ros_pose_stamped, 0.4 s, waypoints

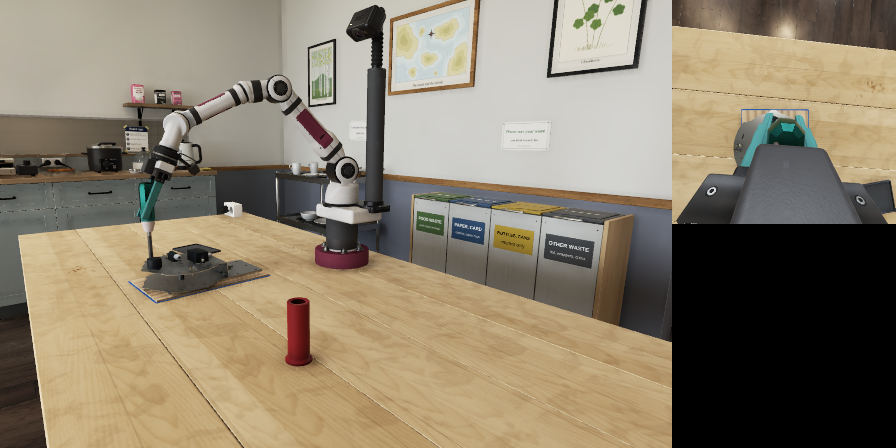R 552 -105 194, 41 0 -91, 0 -100 0, 31. Camera 809 1027 377, -60 -78 -19, -80 61 1
pose: {position: {x: 0.5519, y: -0.1052, z: 0.1945}, orientation: {x: -0.978, y: -0.001, z: -0.207, w: 0.001}}
gripper: {position: 0.0312}

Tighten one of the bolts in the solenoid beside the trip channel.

pose: {position: {x: 0.5522, y: -0.1048, z: 0.1910}, orientation: {x: -0.978, y: -0.001, z: -0.208, w: 0.000}}
gripper: {position: 0.0002}
